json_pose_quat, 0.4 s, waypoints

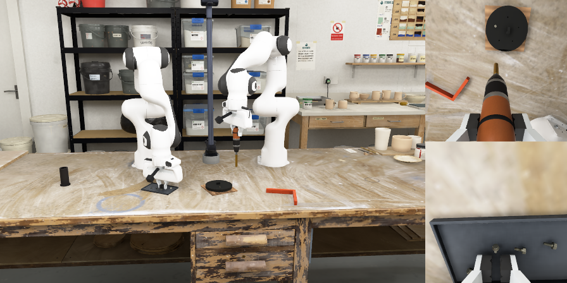R 434 -251 20, 0 0 -100, -50 -86 0, 8. L 434 94 272, 0 0 -100, -91 -41 0, 32. Camera 2013 -113 618, -97 6 -24, 6 100 0
{"right": {"position": [0.434, -0.251, 0.020], "rotation": [0.002, -0.965, 0.261, 0.000], "gripper": 0.008}, "left": {"position": [0.434, 0.094, 0.272], "rotation": [0.001, -0.839, 0.544, -0.001], "gripper": 0.032}}

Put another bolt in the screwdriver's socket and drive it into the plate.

{"right": {"position": [0.434, -0.251, 0.018], "gripper": 0.009}, "left": {"position": [0.434, 0.094, 0.273], "gripper": 0.000}}
